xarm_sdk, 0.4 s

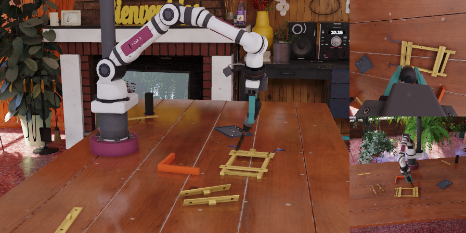R 485 -60 153, -3 27 -96, -9 -96 -27, 33. Camera 556 -1611 514, -20 95 -23, 98 20 -1
arm.set_servo_cartesian([485.4, -60.4, 152.9, -164.6, 2.8, -4.3])
arm.set_gripper_position(348)

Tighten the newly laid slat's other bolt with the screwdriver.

arm.set_servo_cartesian([506.0, -51.1, 170.9, -169.7, -4.5, -4.8])
arm.set_gripper_position(4)
